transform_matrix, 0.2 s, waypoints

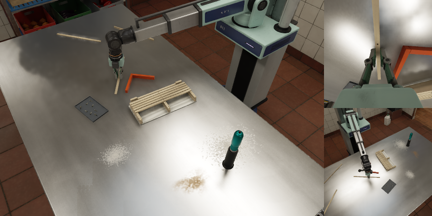R 763 -205 16, 0 -1 -100, -79 61 -1, 11. Base. Camera 1202 821 987, -38 -54 -75, -82 58 0
matrix: -0.611 -0.792 0.004 0.763 -0.792 0.611 -0.010 -0.205 0.006 -0.009 -1.000 0.016; gripper: 0.011
base: 0.000 0.000 0.000

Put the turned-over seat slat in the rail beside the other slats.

matrix: -0.611 -0.791 0.002 0.762 -0.791 0.611 -0.007 -0.202 0.004 -0.006 -1.000 0.038; gripper: 0.007
base: 0.000 0.001 0.000
